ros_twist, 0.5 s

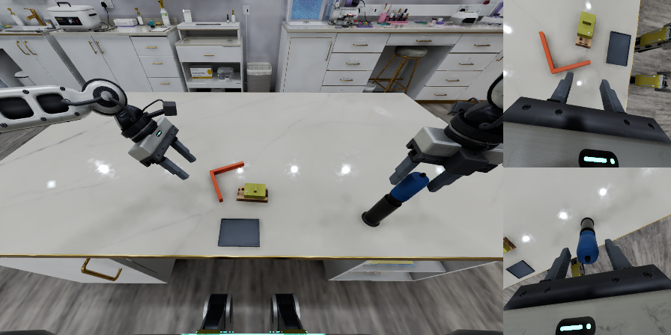R 342 -359 948, 0 0 -100, -26 -97 0, 64. L 420 171 915, -4 -50 -87, -100 7 0, 51. Base. Head 0 48. Camera 119 0 1243, 67 0 -74, 0 -100 0

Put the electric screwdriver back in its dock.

right_twist: {linear: {x: -0.002, y: -0.003, z: 0.132}, angular: {x: 0.00, y: 0.00, z: 0.00}}
right_gripper: {position: 0.064}
left_twist: {linear: {x: 0.000, y: 0.000, z: 0.000}, angular: {x: 0.00, y: 0.00, z: 0.00}}
left_gripper: {position: 0.051}
cmd_vel: {linear: {x: 0.000, y: 0.000}, angular: {z: 0.000}}
head: {pan: 0.00, tilt: 0.00}
